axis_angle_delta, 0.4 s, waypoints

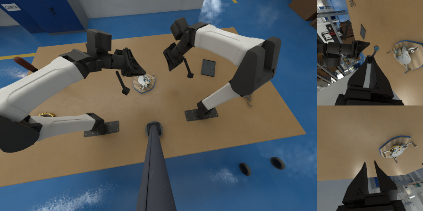R 327 -155 123, 32 35 -88, -58 81 11, 23. L 242 13 215, 27 -80 -53, 21 59 -78, 11. Camera -103 -9 621, 38 -6 -92, -15 -99 0

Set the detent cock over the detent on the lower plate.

right position: -0.1 -4.5 -1.2; rotation: -0.77 0.55 -0.33 16.0; gripper: 2.3
left position: 2.5 -0.3 -3.4; rotation: 0.35 0.73 0.58 26.5; gripper: 0.1
